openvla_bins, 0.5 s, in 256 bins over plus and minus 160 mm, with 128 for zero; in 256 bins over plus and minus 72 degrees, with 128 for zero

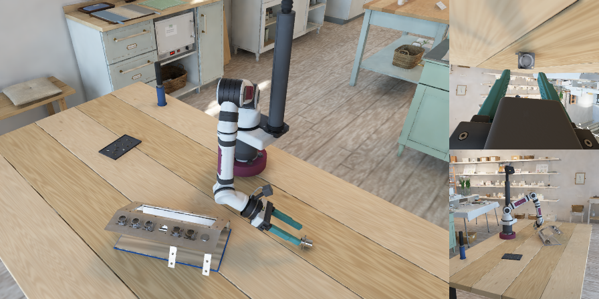R 209 243 1024, 86 50 11, 23 -58 78, 46. Camera 850, 0 -81 -59

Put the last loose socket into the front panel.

129 130 129 128 129 128 147
